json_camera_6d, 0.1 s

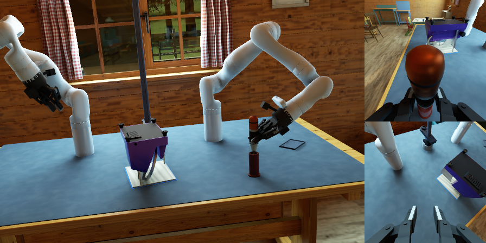R -489 -61 1352, 37 72 59, 88 -7 -48, 33. L 281 60 1351, -79 61 8, -10 -26 96, 35. Camera 599, -8 -96 -27
{"right": {"position": [-0.489, -0.061, 1.352], "rotation": [0.303, -0.695, 0.653, 0.876, -0.066, -0.477], "gripper": 0.033}, "left": {"position": [0.281, 0.060, 1.351], "rotation": [-0.604, -0.751, -0.267, -0.102, -0.259, 0.960], "gripper": 0.035}}

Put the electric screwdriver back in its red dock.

{"right": {"position": [-0.489, -0.061, 1.352], "rotation": [0.303, -0.695, 0.652, 0.876, -0.066, -0.477], "gripper": 0.033}, "left": {"position": [0.281, 0.070, 1.353], "rotation": [-0.606, -0.750, -0.267, -0.102, -0.259, 0.960], "gripper": 0.001}}
